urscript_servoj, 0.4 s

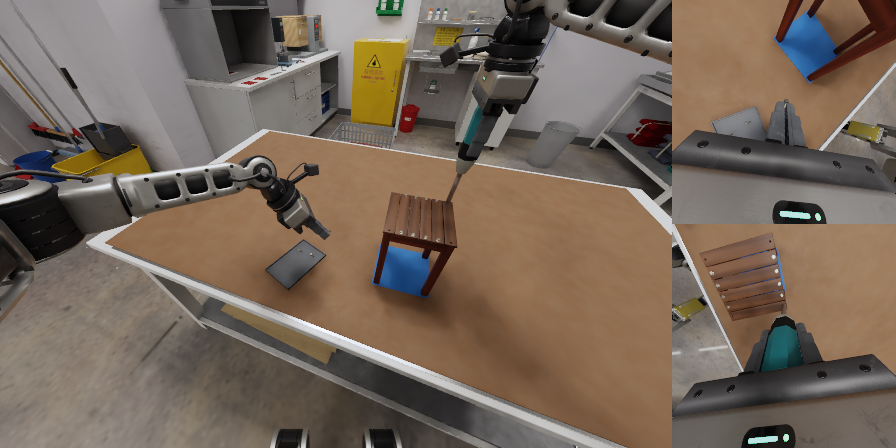R joints 110 38 -96 70 -78 102 -42, 530 -260 341, 0 -1 -100, 96 -27 0, 34. L joints 78 32 -92 83 -73 53 -28, 502 30 130, 2 -58 -81, -94 -29 19, 2. Torso joints 411. Base. Head 0 44. Camera 121 0 528, 72 0 -70, 0 -100 0
servoj([1.9206, 0.6676, -1.6729, 1.2185, -1.3608, 1.7781, -0.7377]) # right
rq_move(176) # right
servoj([1.3668, 0.5548, -1.6103, 1.4414, -1.2771, 0.9300, -0.4893]) # left
rq_move(251) # left
set_torso([0.411])
set_base([0.000, 0.000, 0.0000])
set_head([-0.0011, 0.7696])

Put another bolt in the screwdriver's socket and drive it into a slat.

servoj([1.9139, 0.6703, -1.6752, 1.2207, -1.3625, 1.7705, -0.7377]) # right
rq_move(252) # right
servoj([1.2557, 0.5463, -1.4439, 1.4085, -1.0956, 0.9320, -0.8134]) # left
rq_move(255) # left
set_base([0.000, 0.000, 0.0001])
